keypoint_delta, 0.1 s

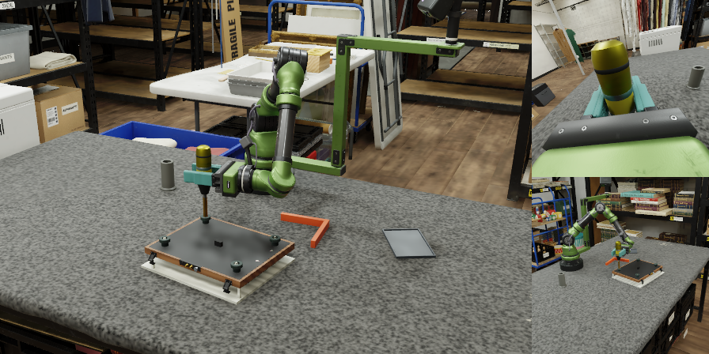R -173 554 1439, -96 0 28, 28 1 96, 41. Camera 731, 0 36 93, 100 -1 0

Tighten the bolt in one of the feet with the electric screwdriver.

R500502500503500509498500491
